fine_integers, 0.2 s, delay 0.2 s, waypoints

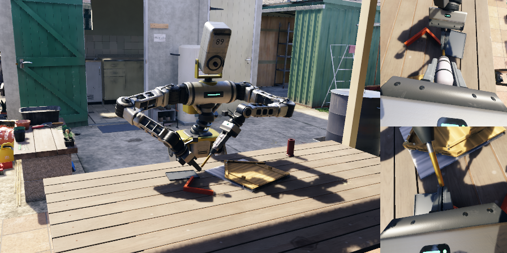R 380 -208 55, 0 67 -74, 100 0 0, 2. L 379 -110 159, 1 -66 -75, -99 8 -8, 32. Base. Camera 1786 -891 666, -88 40 -25, 41 91 3
37985,-20759,5453,-17984,-17896,-6902,166,37869,-10954,15912,17165,-19163,7244,3218,0,0,0

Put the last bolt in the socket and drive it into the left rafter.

37964,-20657,5546,-18057,-17884,-6889,823,37872,-11057,15794,17270,-18937,7183,2218,2,-2,-1
